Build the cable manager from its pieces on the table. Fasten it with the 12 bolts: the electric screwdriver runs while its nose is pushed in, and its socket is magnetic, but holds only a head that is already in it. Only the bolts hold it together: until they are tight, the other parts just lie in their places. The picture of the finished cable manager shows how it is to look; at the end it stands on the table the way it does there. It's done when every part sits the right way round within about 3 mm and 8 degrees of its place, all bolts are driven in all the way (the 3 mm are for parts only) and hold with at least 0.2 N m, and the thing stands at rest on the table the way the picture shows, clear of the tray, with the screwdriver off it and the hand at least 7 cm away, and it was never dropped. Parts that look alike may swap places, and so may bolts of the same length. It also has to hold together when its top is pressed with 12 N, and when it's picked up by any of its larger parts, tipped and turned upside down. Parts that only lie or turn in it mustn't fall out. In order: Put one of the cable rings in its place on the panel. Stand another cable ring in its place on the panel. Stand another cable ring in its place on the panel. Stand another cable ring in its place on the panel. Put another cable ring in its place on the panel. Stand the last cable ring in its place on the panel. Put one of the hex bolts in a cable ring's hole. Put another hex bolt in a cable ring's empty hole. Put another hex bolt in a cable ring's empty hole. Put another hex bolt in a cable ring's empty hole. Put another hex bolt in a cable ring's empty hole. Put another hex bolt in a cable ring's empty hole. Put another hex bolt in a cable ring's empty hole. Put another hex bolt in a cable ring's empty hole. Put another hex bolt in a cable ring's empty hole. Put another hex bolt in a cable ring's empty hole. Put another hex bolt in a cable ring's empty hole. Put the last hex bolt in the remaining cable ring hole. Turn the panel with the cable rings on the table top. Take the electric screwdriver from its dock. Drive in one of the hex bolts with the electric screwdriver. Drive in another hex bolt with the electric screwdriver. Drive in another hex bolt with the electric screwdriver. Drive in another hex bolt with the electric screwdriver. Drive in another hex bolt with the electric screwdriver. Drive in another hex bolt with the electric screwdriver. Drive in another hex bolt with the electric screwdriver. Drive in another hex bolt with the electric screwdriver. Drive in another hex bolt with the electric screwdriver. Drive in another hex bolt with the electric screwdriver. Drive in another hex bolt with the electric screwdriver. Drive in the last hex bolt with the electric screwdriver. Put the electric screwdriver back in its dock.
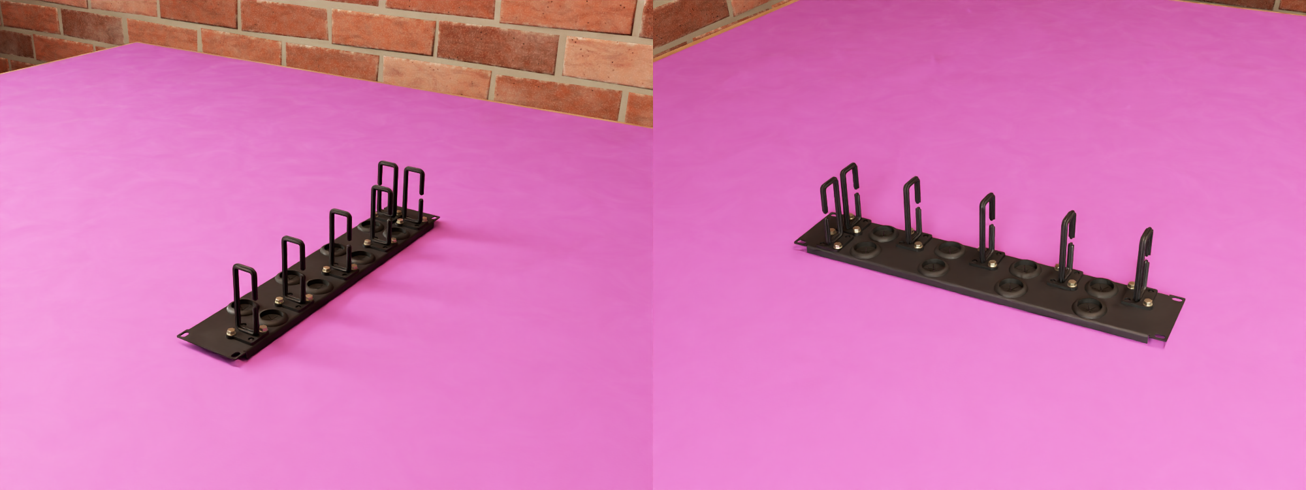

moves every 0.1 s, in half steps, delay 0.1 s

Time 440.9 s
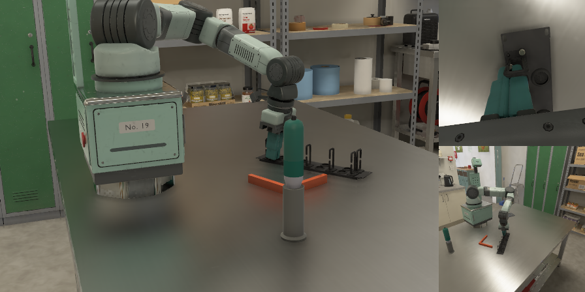C515 R530607621486599510561500579004e479520663

hold
hold
hold
hold
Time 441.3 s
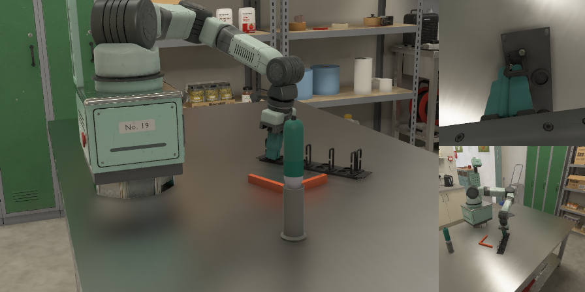C515 R530607621486599510561500579004e479520663

hold
hold
hold
hold
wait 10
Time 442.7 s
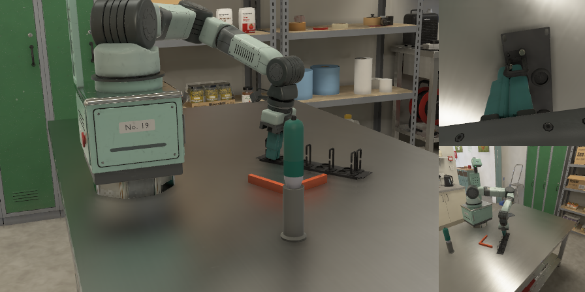C515 R530607621486599510561500579004e479520663

hold
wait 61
R502496500
R502494500e498502500
R502494500
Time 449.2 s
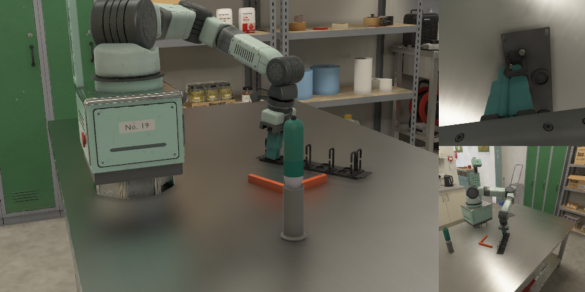C515 R530607621486599510561500579004e479520663

hold
R500500498
R500502498
hold
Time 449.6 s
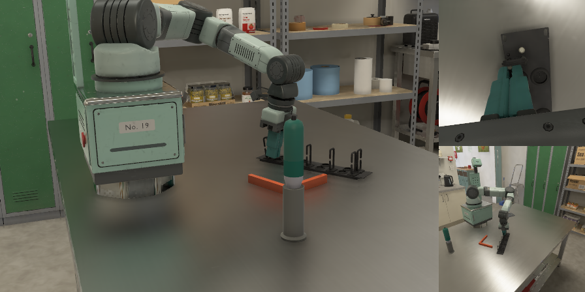C515 R531606620486599510561500579004e479520663

R500502500
hold
R498502502
R498502502
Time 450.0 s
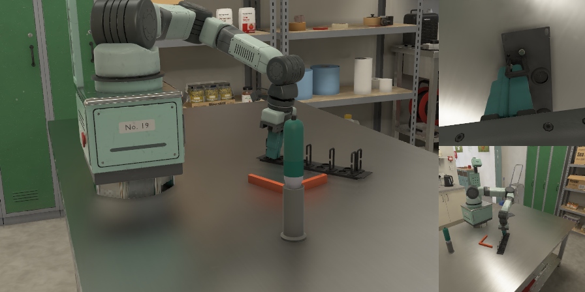C515 R531606620486599510561500579004e479520663

hold
R498500500
R498500502
hold
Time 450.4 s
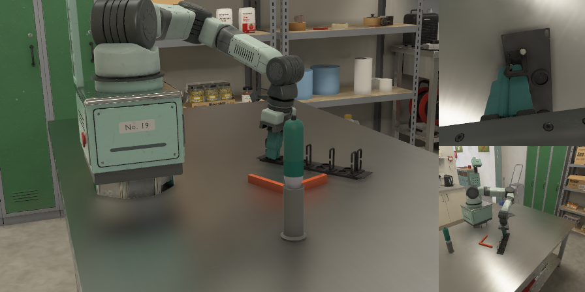C515 R530607621487599510561500579004e479520663

R500502502
hold
R500502500
hold
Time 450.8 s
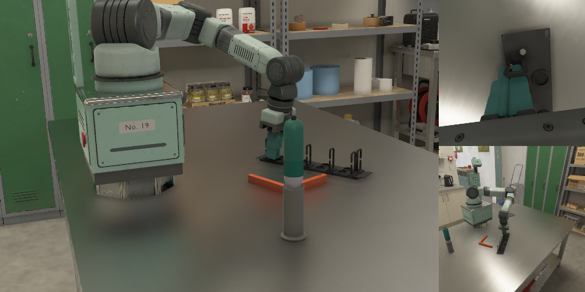C515 R530607621486599510561500579004e479520663

hold
hold
hold
hold
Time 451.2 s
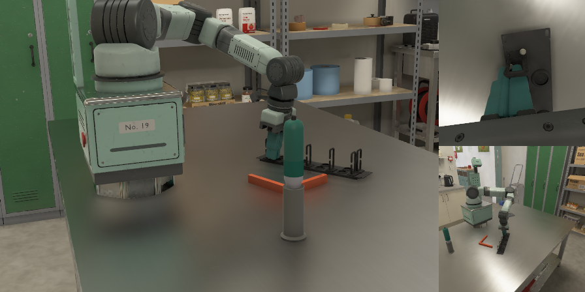C515 R530607621486599510561500579004e479520663

hold
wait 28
R500500500500500500515
R500500500500500500507
hold
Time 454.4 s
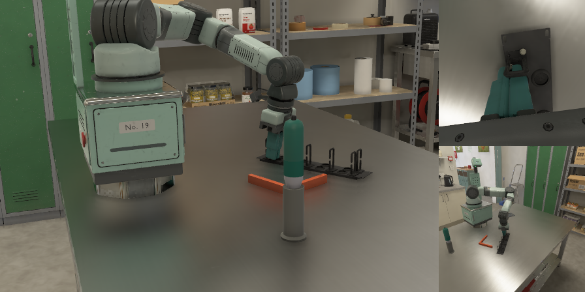C515 R530607621486599510561500579011e479520663

hold
hold
hold
hold
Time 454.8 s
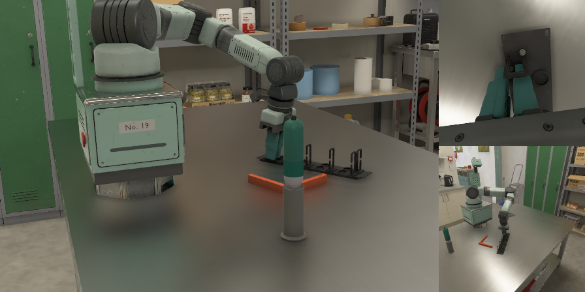C515 R530607621486599510561500579011e479520663

hold
hold
hold
hold
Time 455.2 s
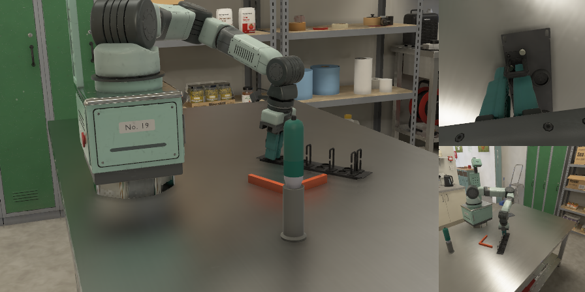C515 R530607621486599510561500579011e479520663

hold
hold
hold
hold
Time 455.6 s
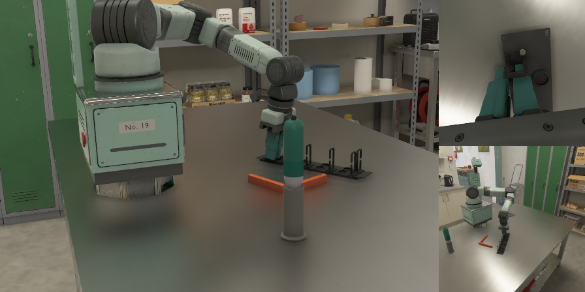C515 R530607621486599510561500579011e479520663

hold
hold
hold
hold
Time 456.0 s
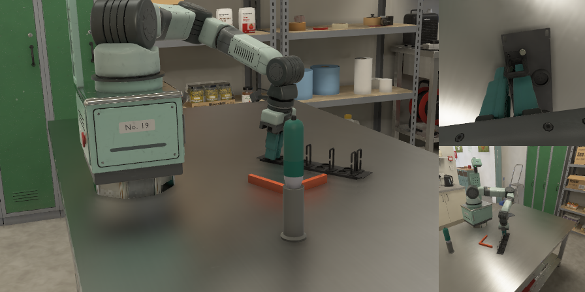C515 R530607621486599510561500579011e479520663

hold
hold
hold
hold
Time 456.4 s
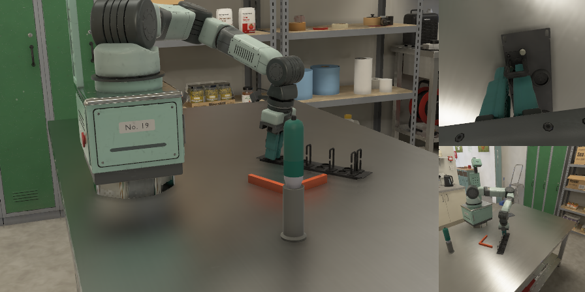C515 R530607621486599510561500579011e479520663

hold
hold
hold
hold
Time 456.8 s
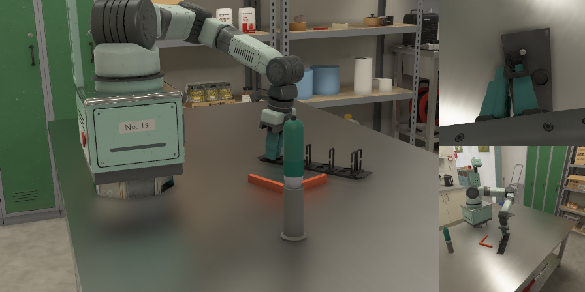C515 R530607621486599510561500579011e479520663

hold
hold
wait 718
R502494498
R503484495
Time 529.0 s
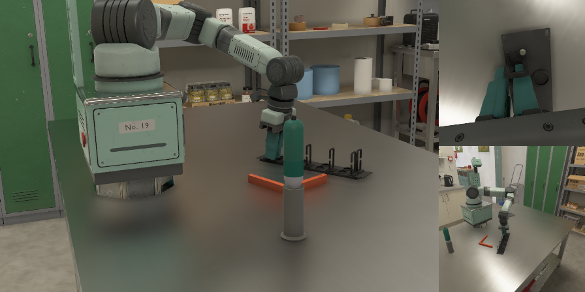C515 R530607621486599510561500579011e479520663

R507470495e504486499
R509456493
R511442490500496500500
R507440493500488500503e498468500
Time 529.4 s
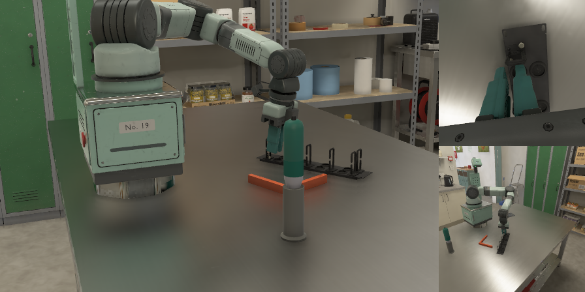C515 R532599619486599510561500580011e480515663

R496450501500478498500
R485464510498468498500
R473480520496454501496e456492515
R461494524496444501500
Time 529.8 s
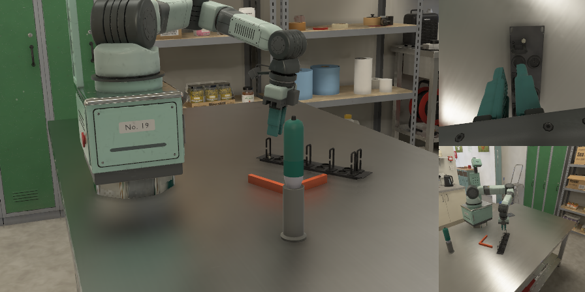C515 R531590620486599507548500588014e477511664

R456502529498438502500e436508518
R454506533498438502500
R454508533497438505500
R454510531497436507500e435508510
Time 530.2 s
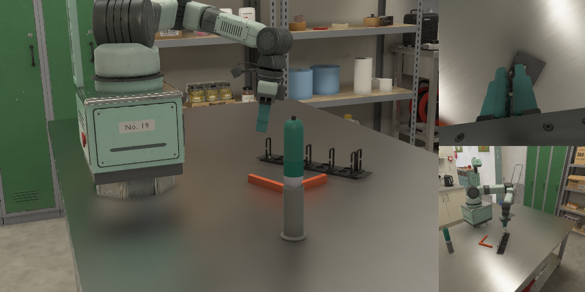C515 R522590626484599499506502600010e464512667

R454510529499438508500
R452510530499438508500e438508505
R452508532500438510500
R450508532500436512500
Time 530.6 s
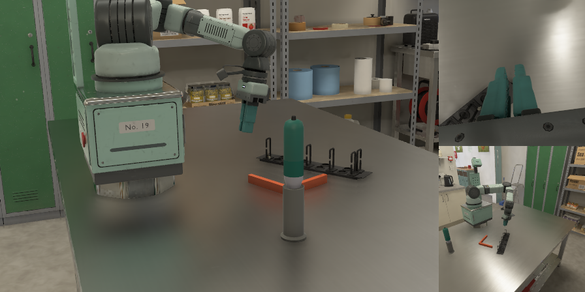C515 R511592633482598488454503589010e447513669

R450506530500440514500e443502498
R448508530500438514500
R448508530498438516500
R446508532501440518500e448496494
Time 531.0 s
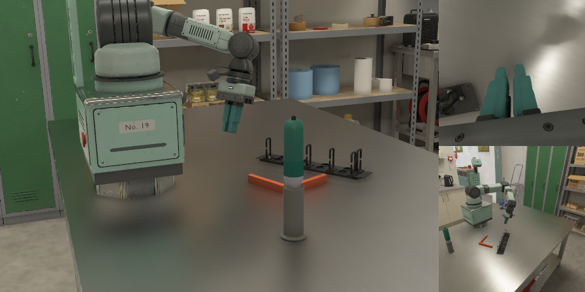C515 R500594640480596478419496559010e434513668

R446506532501440520500
R448506528501440520500
R449506524501442522500e460496492
R449508522502442524500
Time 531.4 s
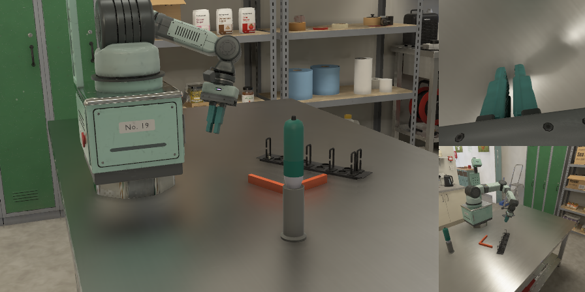C515 R488595646478592469403483518010e424511666

R450508520502442524500
R451506522502442526500
R449504524502444528500e472492492
R449504522503446530500
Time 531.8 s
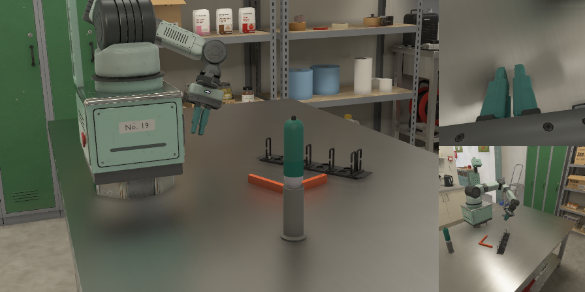C515 R479596650476589461408467481010e419510665

R447506522505444532500
R448506520505446532500e481492493
R449504522503448532500
R449504524503446534500
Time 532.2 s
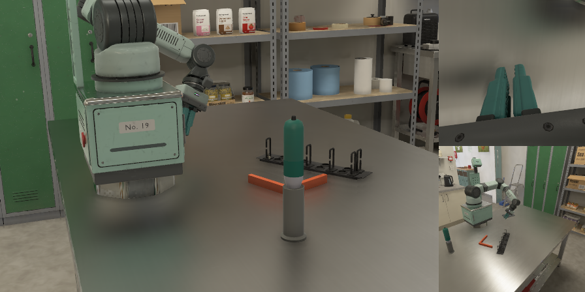C515 R468598655474584453433449446010e414508663

R449504524505448536500
R451504522506448538500
R452504519504450538500e496498499
R456504517504452538500
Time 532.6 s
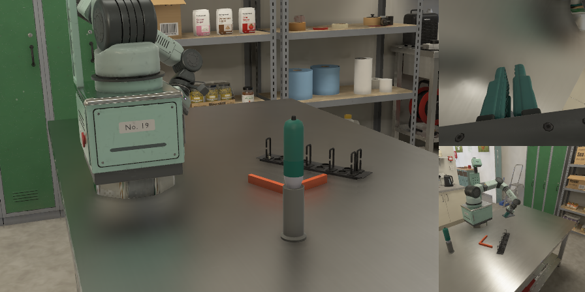C515 R455598660473578444480438424010e412506662

R454506519504452540500
R455504521506454542500
R455504523507454544500
R459502522507454545500
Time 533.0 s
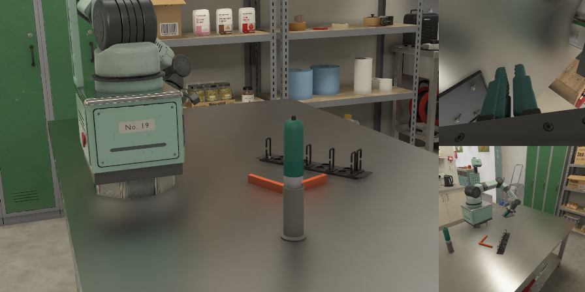C515 R445599664472572437526442423010e414505662

R461500520505456546500e511508504
R459500520505458546500
R459502520507460545500
R461502522507460547500
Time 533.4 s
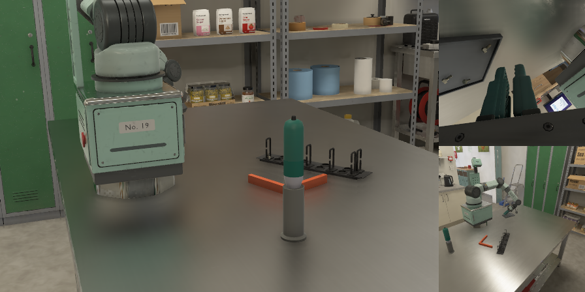C515 R436600669471565430567462437010e416507663

R463504522507464545500
R465508522504468542500
R468510517503474536500
R477510512504480526500
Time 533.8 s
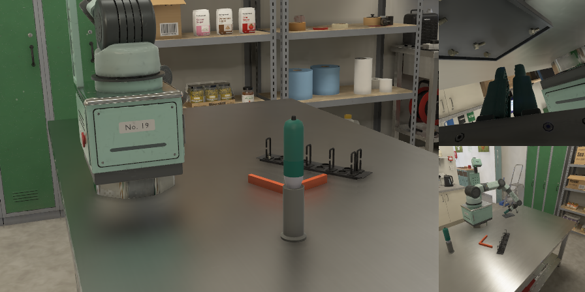C515 R429601673470558424590490457010e420511665

R487508506502490516500
R492506503501496508500
hold
R500502500
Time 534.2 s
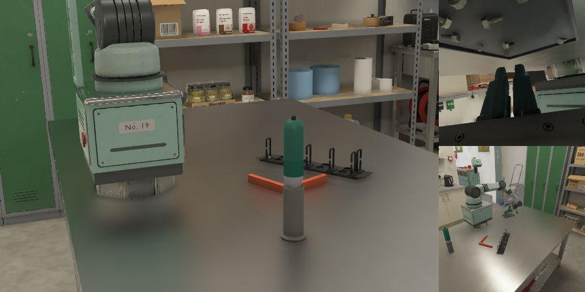C515 R426602675470556423593500463010e421513665

R500502500500500500500
hold
hold
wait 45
R500504498
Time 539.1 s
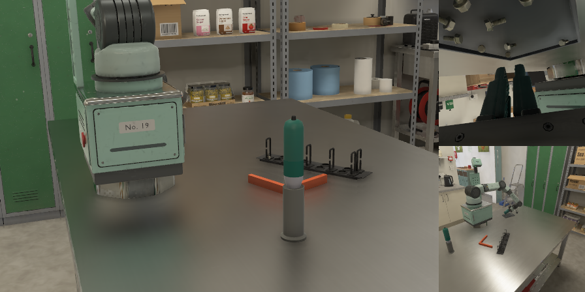C515 R426603675470556423593500463010e421513665

R500510498500502500500
R500514498
R500512498
R500512500
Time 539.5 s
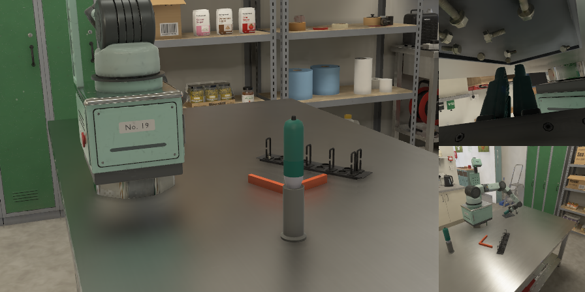C515 R426605674469556423593500463010e422515666

R500510502
R500508502
hold
hold
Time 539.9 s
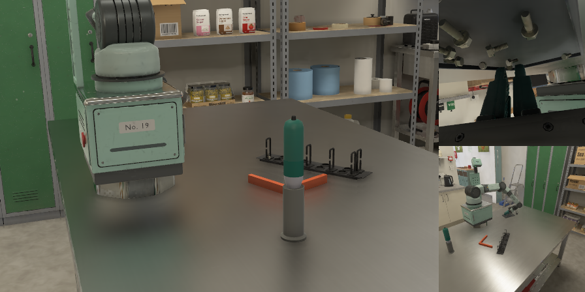C515 R426607674469556423593500463010e422517666

R500500500500500500490
hold
hold
hold
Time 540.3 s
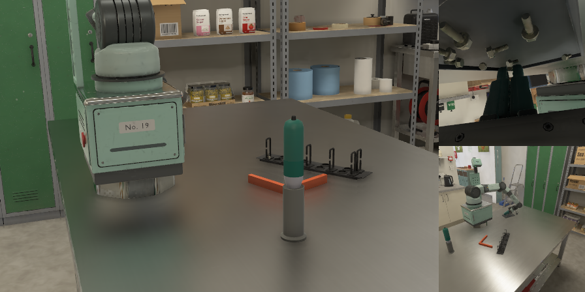C515 R426607674469556423593500463006e422517666

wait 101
R500498500
R500494500
R500488498
R505478495502498500500
R513470492504498501500
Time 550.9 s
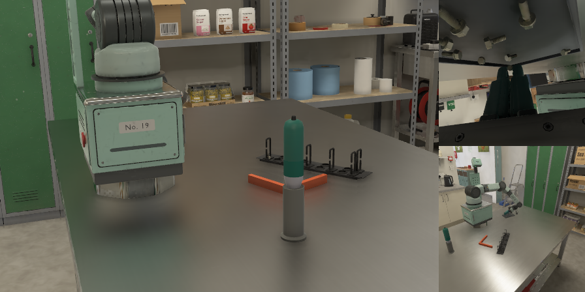C515 R426604674469556423593500463006e421514665

R528464486509496505500
R545464477513492508500
R564472468520488509500e503440493
R577480460524486511500
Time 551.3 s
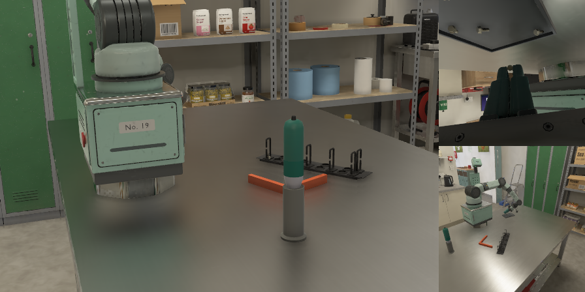C515 R433598670469561427594507467006e422505665

R586484453528484512500
R587488448528484512500
R592490450530482512500
R594490453530480510500
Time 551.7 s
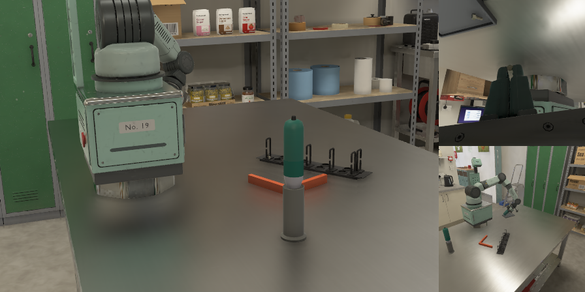C515 R454595659471574439596523483006e429488663

R594488455530480510500e551452492
R596486455530480510500
R593486458529478508500
R589488460527478506500
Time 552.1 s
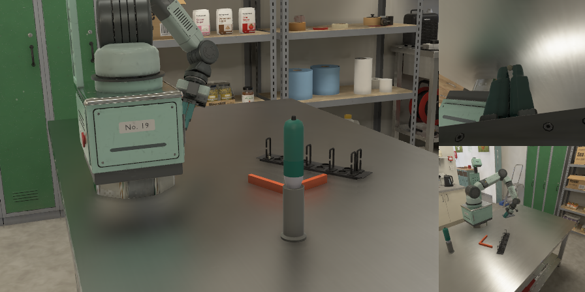C515 R472592650474583451595531501006e439481662

R593492458527478506500
R594494453527478506500
R599496457527476504500
R603496460527476502500
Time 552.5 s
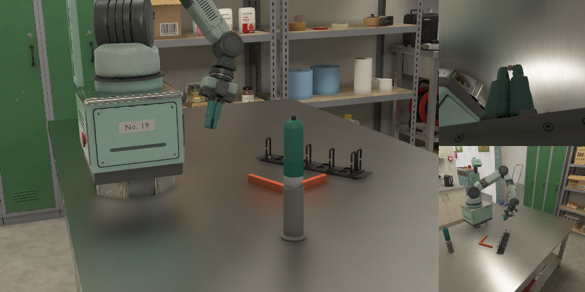C515 R495590640477592467591532526006e462470655

R601494458527478502500
R595492457527478502500
R592494456526476500500e591480444
R588498452526476500500
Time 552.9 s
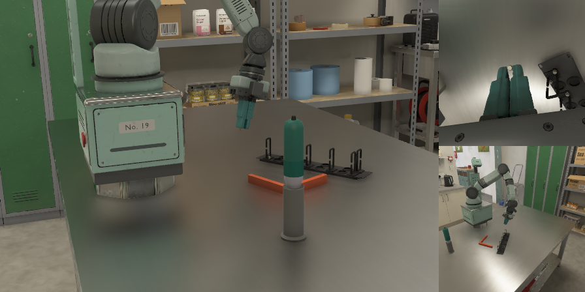C515 R514589632480596480586527544006e478466648

R589496444528474498500
R586492438528474498500
R576492440528474496500
R570498439526474496500
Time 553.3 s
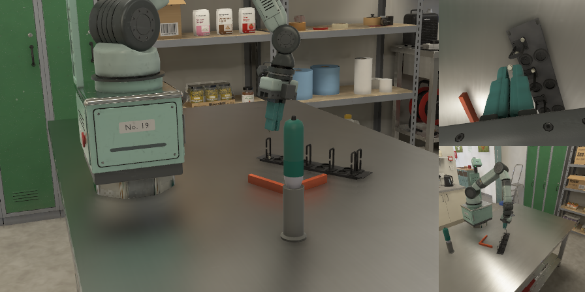C515 R534588618484599499574513566006e502461626

R554512453521480495500
R538530468516484496500
R522548485510490497500
R510556497506494499500
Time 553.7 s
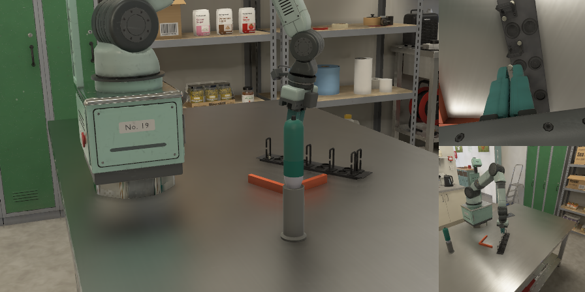C515 R543592611486599508566503575006e511462615

R498556500
R494546503e528528484
R494532503
R498518500
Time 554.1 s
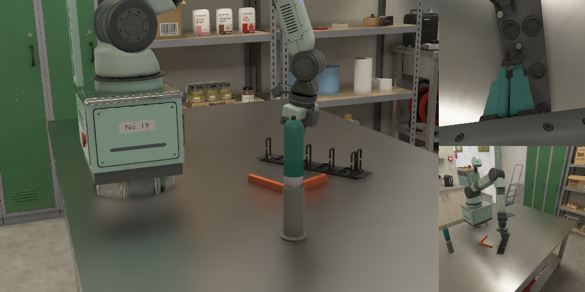C515 R543603611486599510564502576006e519470611

R498510500
hold
hold
hold
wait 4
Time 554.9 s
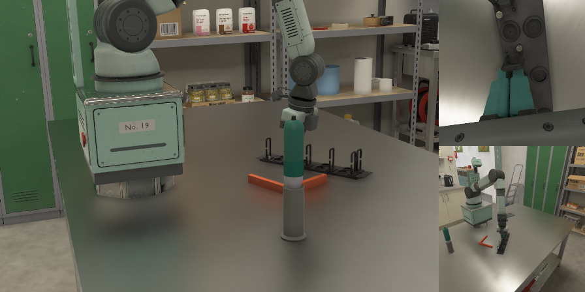C515 R543605611486599510565502576006e520471610

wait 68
R500502500
R498506502502498500500
R498508502
R498508500
hold
